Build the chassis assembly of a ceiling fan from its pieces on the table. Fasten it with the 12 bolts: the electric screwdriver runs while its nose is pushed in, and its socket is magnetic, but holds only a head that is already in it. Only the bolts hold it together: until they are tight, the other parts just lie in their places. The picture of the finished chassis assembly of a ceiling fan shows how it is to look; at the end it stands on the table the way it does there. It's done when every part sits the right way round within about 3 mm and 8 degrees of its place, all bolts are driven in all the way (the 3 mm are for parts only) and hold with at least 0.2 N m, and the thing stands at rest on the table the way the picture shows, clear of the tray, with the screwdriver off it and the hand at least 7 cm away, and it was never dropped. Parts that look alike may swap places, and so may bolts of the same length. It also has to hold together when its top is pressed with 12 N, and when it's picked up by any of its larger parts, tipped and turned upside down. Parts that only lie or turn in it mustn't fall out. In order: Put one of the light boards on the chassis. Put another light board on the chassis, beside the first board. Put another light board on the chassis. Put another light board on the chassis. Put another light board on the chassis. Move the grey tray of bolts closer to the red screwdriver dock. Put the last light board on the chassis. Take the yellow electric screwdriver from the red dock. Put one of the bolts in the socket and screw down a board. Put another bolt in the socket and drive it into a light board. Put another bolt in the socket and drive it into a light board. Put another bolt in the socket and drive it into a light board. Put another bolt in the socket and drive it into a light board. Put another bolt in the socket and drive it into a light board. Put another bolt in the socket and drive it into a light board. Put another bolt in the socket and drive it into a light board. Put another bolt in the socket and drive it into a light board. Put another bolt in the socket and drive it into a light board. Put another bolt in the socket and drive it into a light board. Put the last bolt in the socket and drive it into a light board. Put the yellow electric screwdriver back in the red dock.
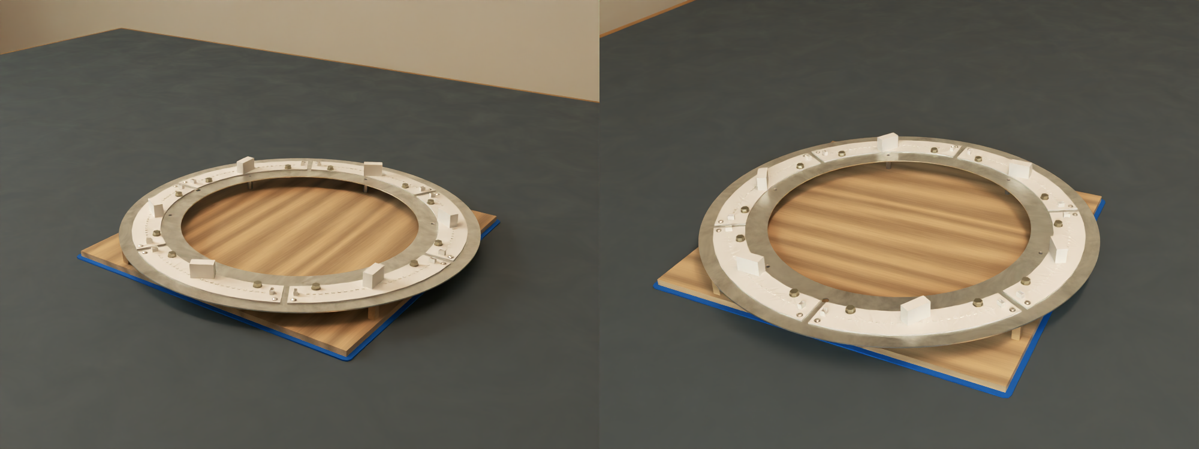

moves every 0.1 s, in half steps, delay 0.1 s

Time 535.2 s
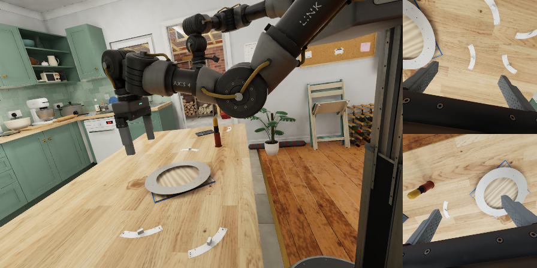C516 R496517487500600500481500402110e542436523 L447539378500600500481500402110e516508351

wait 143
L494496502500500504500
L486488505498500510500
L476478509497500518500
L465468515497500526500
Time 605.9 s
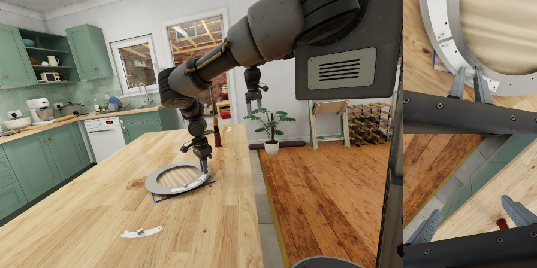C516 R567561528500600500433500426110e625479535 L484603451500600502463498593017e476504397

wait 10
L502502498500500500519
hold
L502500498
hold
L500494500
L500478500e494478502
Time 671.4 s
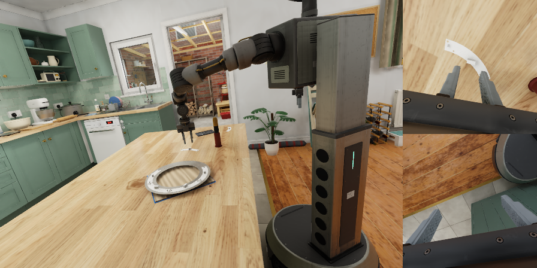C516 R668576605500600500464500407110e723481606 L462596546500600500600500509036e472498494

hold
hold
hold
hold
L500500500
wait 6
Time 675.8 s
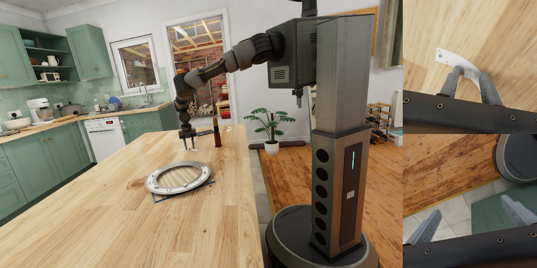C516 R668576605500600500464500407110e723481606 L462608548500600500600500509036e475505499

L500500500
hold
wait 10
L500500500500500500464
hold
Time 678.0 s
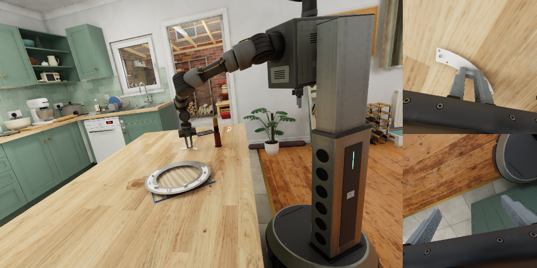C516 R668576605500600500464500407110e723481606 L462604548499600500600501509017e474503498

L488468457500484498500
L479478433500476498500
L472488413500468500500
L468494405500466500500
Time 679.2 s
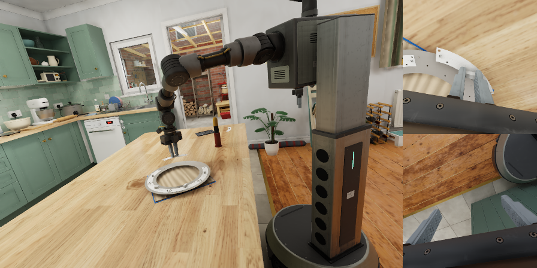C516 R668576605500600500464500407110e723481606 L444596495500600500572500569017e470488457

L484520449500482500500
L493524472500490500500
L497520488500494502500
L498512498
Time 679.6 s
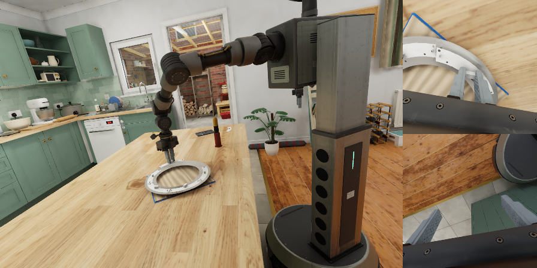C516 R668576605500600500464500407110e723481606 L441600485500600500563500578017e471486453

L500504500
hold
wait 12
L500502500
L500504500
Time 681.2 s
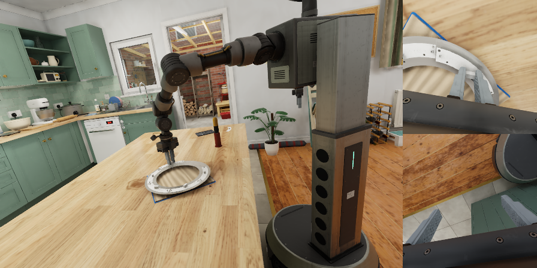C516 R668576605500600500464500407110e723481606 L441601485499600500563501578017e471487453

L500506500
L500506502
L500506502
L500506500
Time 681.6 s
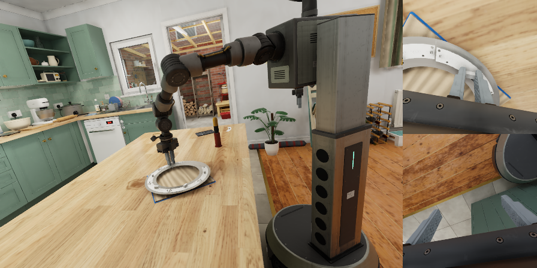C516 R668576605500600500464500407110e723481606 L441602485499600500563501578017e471488454

L500504500
L500504500
hold
hold
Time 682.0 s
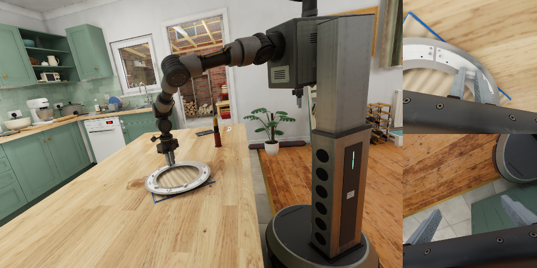C516 R668576605500600500464500407110e723481606 L441603485499600500563500578017e471489454

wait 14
L500502500500500500519
hold
hold
L500500500
hold
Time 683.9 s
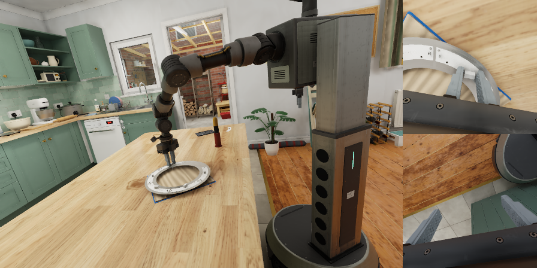C516 R668576605500600500464500407110e723481606 L441603485500600500563500578031e471489455

L502482500
L504462500
L502454500
L500456500
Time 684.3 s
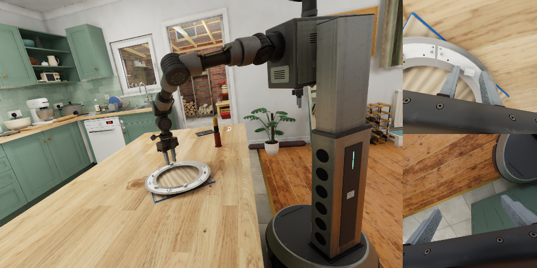C516 R668576605500600500464500407110e723481606 L441599485499600500563500578036e471486453

L500472500
hold
L500500502
hold
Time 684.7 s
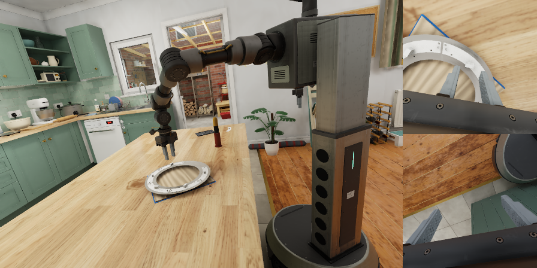C516 R668576605500600500464500407110e723481606 L441593485499600500563500578036e472483450

hold
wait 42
L500500502500498500540
L495498516500488500540
L491496536500472500540
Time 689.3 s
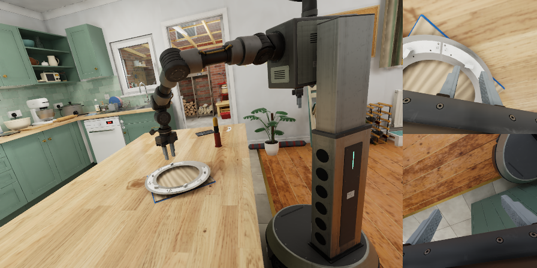C516 R668576605500600500464500407110e723481606 L441593486499600500562500578036e472483450

L485494563500450500540
L480492585500430500540
L480492597500418500535e491530578
L480492603500414500500
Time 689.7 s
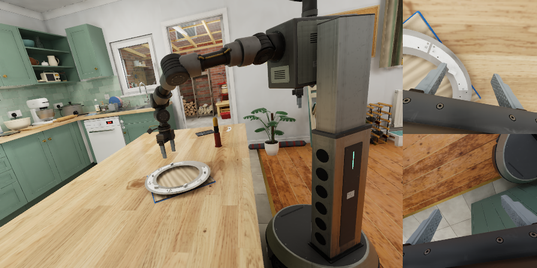C516 R668576605500600500464500407110e723481606 L438592498500600500531500595089e470488459

L478488605500414500500
L478486603500414500500
L476488599500416500500
L478492591500424500500
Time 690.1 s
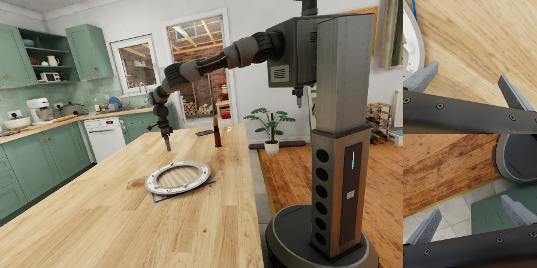C516 R668576605500600500464500407110e723481606 L433590521500600500467500594110e470495479

L485496571500442500500
L490498548498462500500e517506575
L495500522498482502500
L498498506500494502500
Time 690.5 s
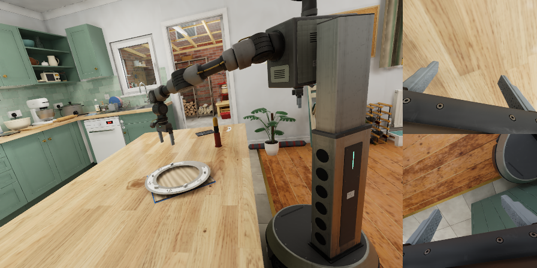C516 R668576606500600500464500407110e723481606 L430589536501600500429501570110e474499501

L498498498
hold
hold
hold
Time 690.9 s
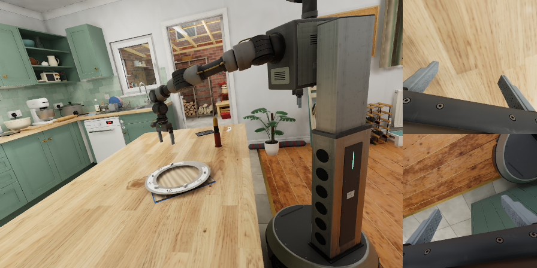C516 R668576605500600500464500407110e723482606 L429588537500600500427500568110e474499502

hold
hold
hold
R502500500 L502500502 B500500497
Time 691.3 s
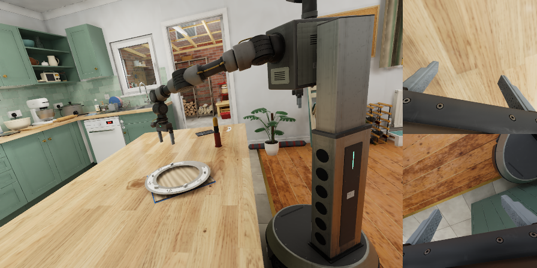C516 R668576605500600500464500407110e723482606 L429589537500600500427500568110e474499502

R510500496500502500500 L505500516500502500500 B500500487
R526500491500506500500 L512498541500506500500 B500500472
R545502486500510500500 L525496569500510500500 B500500457
R555502482500512500500 L535496584500512500500 B500500445
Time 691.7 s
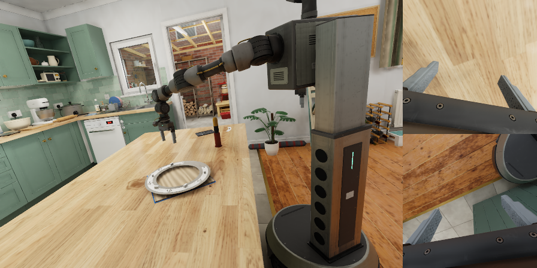C516 R679575601501600501456501410110e738482595 L434589554501600500433500574110e479499522

R551502480500512502500 L537496576500512502500 B500500437
R539500480500510502500 L533498561500510502500e553504570 B500500431
R525498481500506500500 L526500539498506502500e540502546 B500500429
R515498485500504498500 L517498525500504500500 B500500429
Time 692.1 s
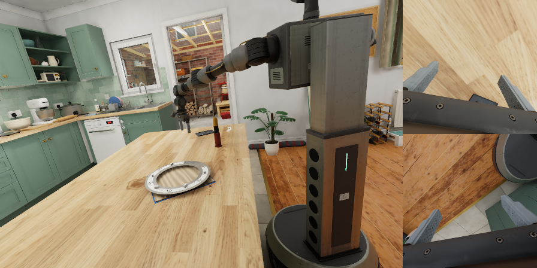C516 R707576587500600500435500424110e760482572 L458589599500600500453500588110e498500556

L506500510e504496504 B500500432
R496500502500500500500 L494500498 B500500438
R488500511500496500500 L481502481500496500500 B500500448
R479500523500492500500 L463502464500492500500 B500500461
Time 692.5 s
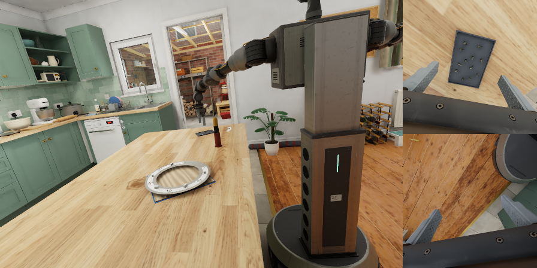C516 R728576567500600500420500440110e777482542 L489588634500600500474500597110e519499584

R469498533500490500500 L446500454500490500500 B500500475
R462496538500490500500 L434502447500490500500 B500500489
R462498540500488500500 L434502443500490498500e426500443
R471500533500490500500 L446500452500490498500
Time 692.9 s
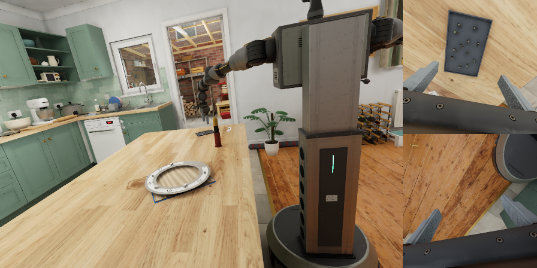C516 R730576565500600500419500441110e777482537 L492588637499600500476500597110e513498584

R481500519500494500500 L467498469500494500500
R494500510 L487498483
R500502504e494492508 L496498494500498500500
L500500498e500506498
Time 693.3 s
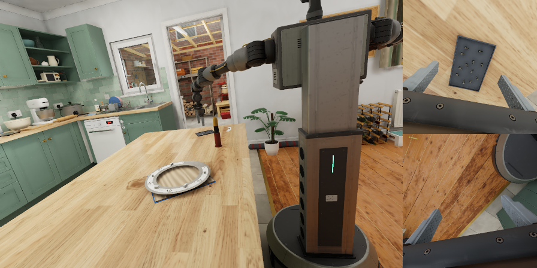C516 R725576570500600500422500437110e773483543 L484589629500600500471500596110e504498577

hold
hold
hold
hold
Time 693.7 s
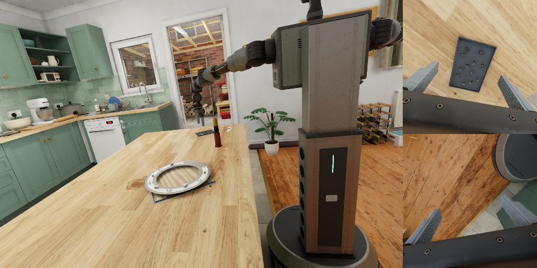C516 R725576570500600500422500437110e773482543 L483589629500600500470500595110e504499576

hold
R500500500
hold
hold
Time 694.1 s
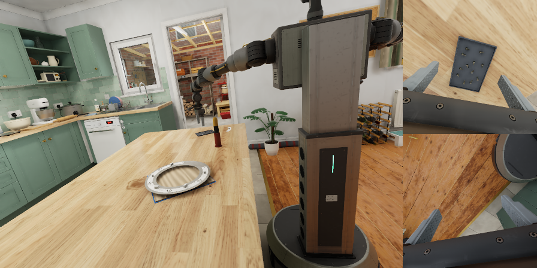C516 R725576570500600500422500437110e773482543 L483589629500600500470500595110e504499576

hold
hold
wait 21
L502508502
L506518504
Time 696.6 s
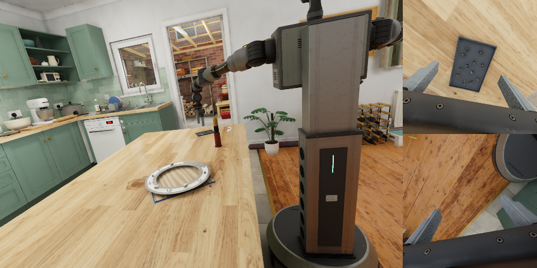C516 R725576570500600500422500437110e773482543 L483589629500600500470500595110e504499576

L512534506500502500500
L518548507500504500500
L520554511
L518554511500502500500
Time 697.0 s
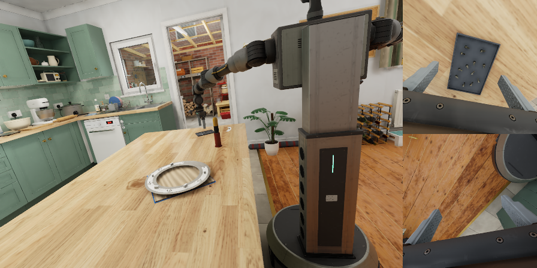C516 R725576570500600500422500437110e773482543 L486596630500600500472500596110e509503579

L514548509
L506540506
L500526506502502502500
L500516502
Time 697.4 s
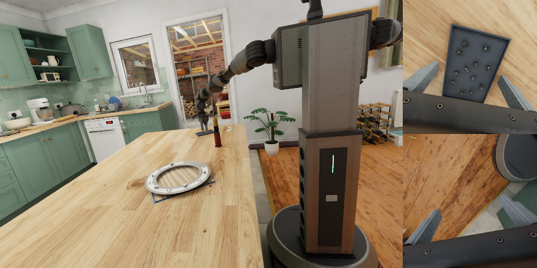C516 R725576570500600500422500437110e773482543 L489607632500600500473501596110e523513586

L500508500500500500500
hold
hold
hold
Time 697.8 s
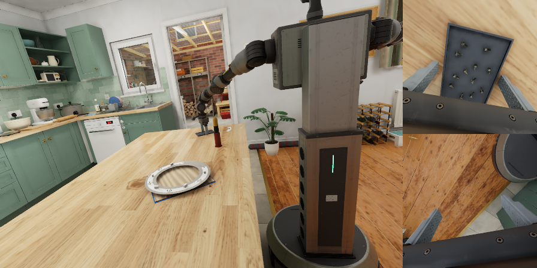C516 R725576570500600500422500437110e773482543 L489608632500600500473500596110e523514586

hold
hold
hold
hold
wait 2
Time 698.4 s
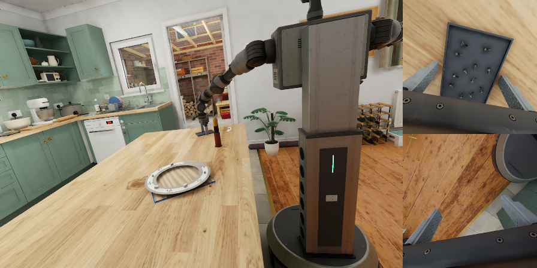C516 R725576570500600500422500437110e773482543 L489608632500600500473500596110e523514586

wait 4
L500500500500500500460
L500500500500500500460
L500500500500500500460
L500500500500500500460
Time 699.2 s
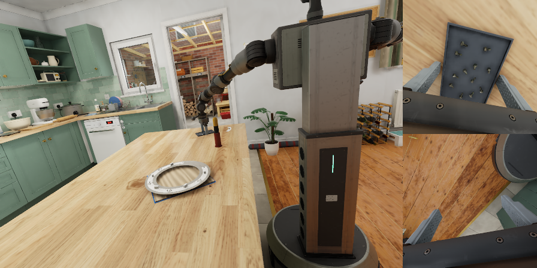C516 R725576570500600500422500437110e773482543 L489609632500600500473500596096e523514586

L500500498500500500490
L500496500500500500490
L502490500500500500490e486486497
L502476500e464470491
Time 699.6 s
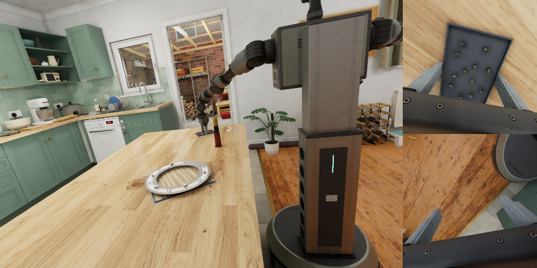C516 R725576570500600500422500437110e773482543 L489609632500600500473500596096e523514586

L502460500
L504452496500504500500
L512448493500508500500
L523456483502522500500
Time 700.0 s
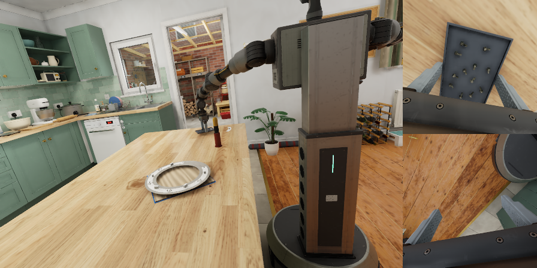C516 R725576570500600500422500437110e773482543 L490601632499600499476501597096e511505581

L535470469502540498500
L546482458500556498500
L556486454500566498500
L562490453500570498500
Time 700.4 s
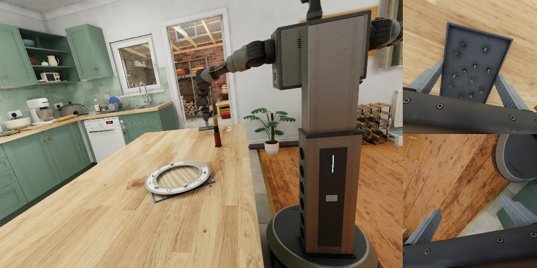C516 R725576570500600500422500437110e773482543 L497597625499600500509500600096e501500572

L562492449498570500500
L560494448498570500500
L560494450500570498500
L560494448500570498500
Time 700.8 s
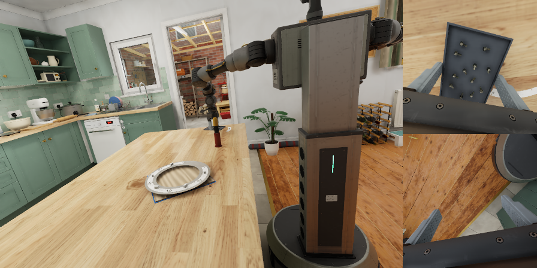C516 R725576570500600500422500437110e773482543 L512597614500600500564500577096e493497564

L560496446498568500500
L562496449498568500500
L564496453500570498500
L562496455500568498500e504498506
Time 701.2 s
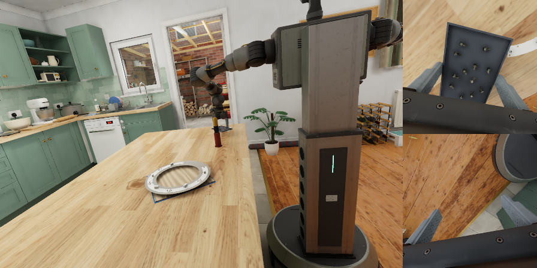C516 R725576570500600500422500437110e773482543 L525597603500600500594500533096e492497562

L558496454500568500500
L552500458500562500500
L544506464498550500500
L531516475498532500500
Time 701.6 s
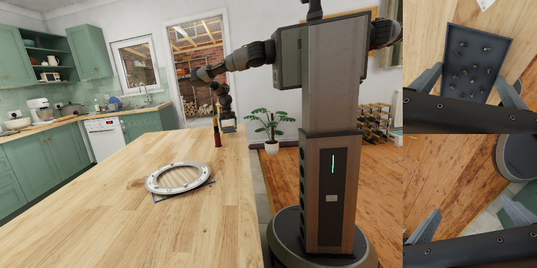C516 R725576570500600500422500437110e773482543 L535598595500600500600500491096e493497564

L515526487500516500500
L504528494
L500524498
L500516498
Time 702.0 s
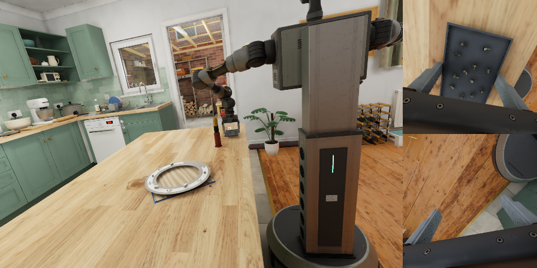C516 R725576570500600500422500437110e773482543 L538605592500600500598500480096e495501565

L500510498
L500504498
L500500500
L500498502
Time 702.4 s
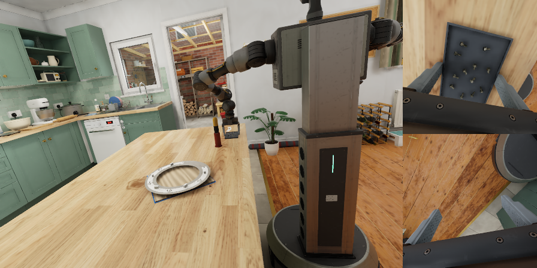C516 R725576570500600500422500437110e773482543 L538608592500600500598500480096e496503566

L500496500
L500496500500500500500
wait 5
L500502500500502500514
hold
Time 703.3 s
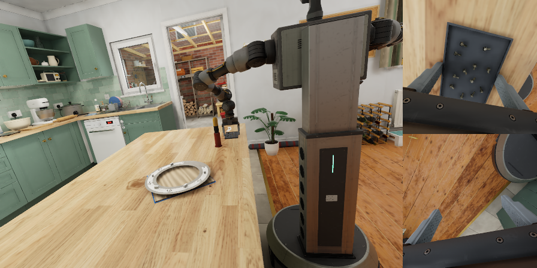C516 R725576570500600500422500437110e773482543 L538608592500600500598500481096e496503566

hold
hold
L500500498500500500500
hold
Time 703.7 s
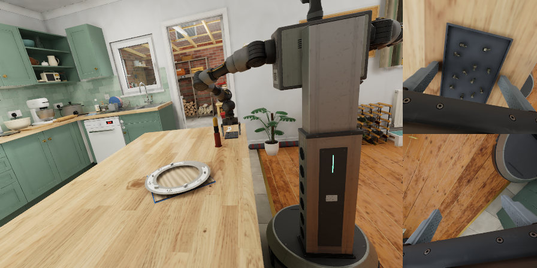C516 R725576570500600500422500437110e773482543 L538609593500600500598500480110e496503566

L500498498
L500488500
L500474500
L500458498
